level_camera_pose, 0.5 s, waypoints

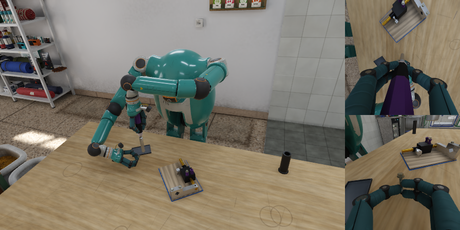R -261 853 932, 88 46 7, 8 -1 -100, 0, tips 0 -10 129, 12 6 130, -12 6 131. L -211 615 889, 1 100 0, -39 1 -92, 16, tips 0 16 145, 12 -15 146, -12 -19 146. Base. Camera 906, -5 53 85, 100 9 0
R435713483588546507508499400000t500500500i500500500m500500500 L447654472501600500461501408016t500500500i500500500m500500500 B500500500

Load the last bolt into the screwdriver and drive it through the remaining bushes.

R445711475590511459458499409000t500505497i500498498m500496499 L447654472501600500461501408001t500471485i500524488m500524490
